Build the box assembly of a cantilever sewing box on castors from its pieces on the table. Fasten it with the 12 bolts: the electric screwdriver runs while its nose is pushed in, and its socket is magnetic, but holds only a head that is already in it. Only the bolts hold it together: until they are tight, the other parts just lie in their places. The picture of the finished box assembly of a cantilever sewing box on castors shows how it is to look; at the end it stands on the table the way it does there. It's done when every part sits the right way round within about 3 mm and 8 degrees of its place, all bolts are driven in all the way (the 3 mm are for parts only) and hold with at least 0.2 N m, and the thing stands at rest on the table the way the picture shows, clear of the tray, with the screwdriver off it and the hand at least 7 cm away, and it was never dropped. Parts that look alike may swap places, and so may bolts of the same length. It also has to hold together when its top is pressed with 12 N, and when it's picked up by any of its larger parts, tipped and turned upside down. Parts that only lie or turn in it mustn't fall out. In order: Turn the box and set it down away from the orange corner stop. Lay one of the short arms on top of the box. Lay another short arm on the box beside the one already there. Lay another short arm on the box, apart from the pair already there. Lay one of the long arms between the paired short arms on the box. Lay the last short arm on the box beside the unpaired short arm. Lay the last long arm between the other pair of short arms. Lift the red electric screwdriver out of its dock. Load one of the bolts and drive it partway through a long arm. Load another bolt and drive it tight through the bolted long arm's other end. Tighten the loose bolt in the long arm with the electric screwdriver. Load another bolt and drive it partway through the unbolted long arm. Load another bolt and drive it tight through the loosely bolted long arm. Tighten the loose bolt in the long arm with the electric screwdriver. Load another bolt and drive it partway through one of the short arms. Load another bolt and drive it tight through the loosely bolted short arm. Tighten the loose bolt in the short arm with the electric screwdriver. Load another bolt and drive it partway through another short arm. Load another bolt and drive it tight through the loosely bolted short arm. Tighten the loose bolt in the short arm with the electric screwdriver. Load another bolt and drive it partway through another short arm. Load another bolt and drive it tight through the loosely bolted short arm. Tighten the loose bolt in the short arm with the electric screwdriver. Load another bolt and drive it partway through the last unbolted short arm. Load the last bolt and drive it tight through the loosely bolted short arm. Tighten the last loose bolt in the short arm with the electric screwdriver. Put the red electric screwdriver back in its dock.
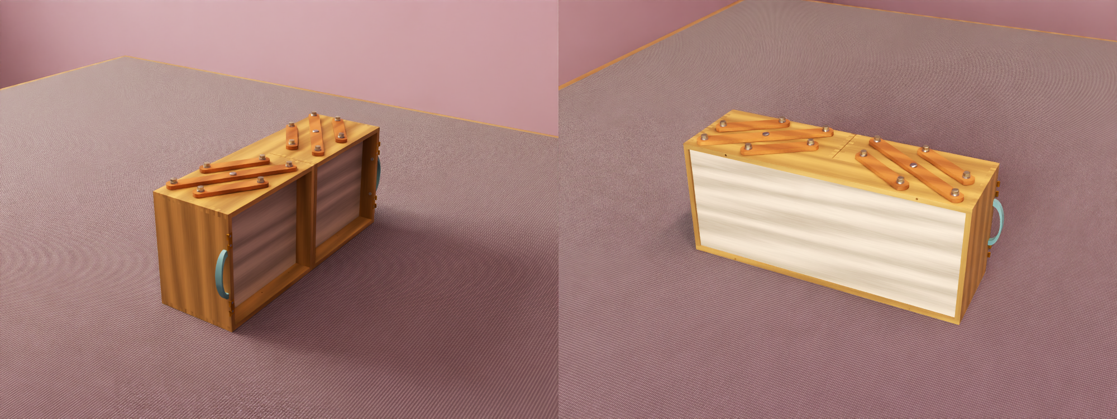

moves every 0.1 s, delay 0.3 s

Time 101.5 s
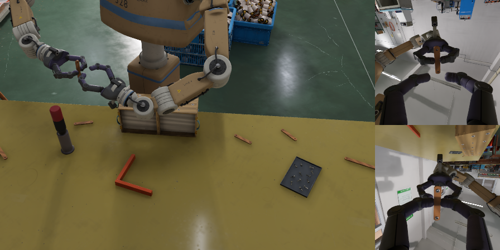C544 R413685501584507447553499585009t500487630i500512630e339661593 L418682498416469545452500412026t500522630i500479631e526682501

hold
hold
hold
hold
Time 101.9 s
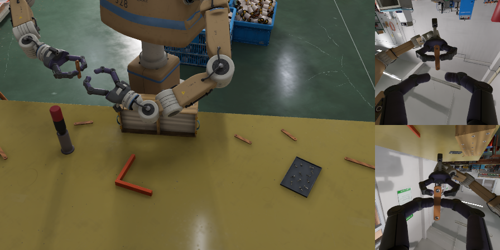C544 R413685501584507447553499585009t500487630i500512630e339661593 L422683497416469546452500412026t500522630i500479631e529682501

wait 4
B497506503
B493518510
B488531517
B483542522
B480548525
